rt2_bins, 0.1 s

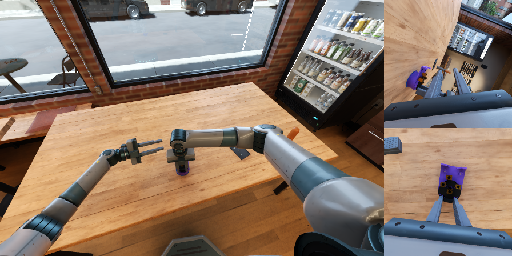R 510 -4 58, -1 0 -100, -2 -100 0, 32. L 633 103 137, 26 -96 -9, 51 6 86, 34. Base. Camera 136 -9 778, 68 -9 -73, -13 -99 0

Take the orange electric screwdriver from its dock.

0 128 128 133 128 128 128 191 128 128 128 128 128 128 186 128 128 128
